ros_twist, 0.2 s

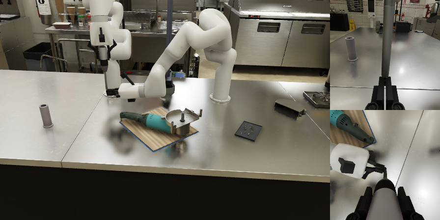R 300 -301 316, 17 6 -98, 30 -95 -1, 37. L 299 -277 122, -1 -99 -11, -100 0 5, 2. Camera 1468 48 674, -88 -3 -48, -5 100 3

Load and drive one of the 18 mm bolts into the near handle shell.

right_twist: {linear: {x: -0.006, y: 0.001, z: 0.004}, angular: {x: 0.00, y: 0.01, z: -1.59}}
right_gripper: {position: 0.000}
left_twist: {linear: {x: 0.000, y: 0.000, z: 0.000}, angular: {x: 0.00, y: 0.00, z: 0.00}}
left_gripper: {position: 0.000}
